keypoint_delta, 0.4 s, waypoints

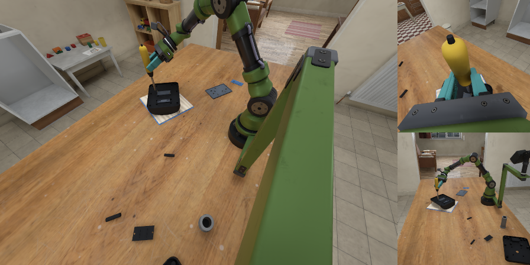R -235 323 623, -77 52 -37, -43 1 90, 33. Camera 537, 0 81 59, 100 0 0

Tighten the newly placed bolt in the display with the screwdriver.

R499504500496500508504500490
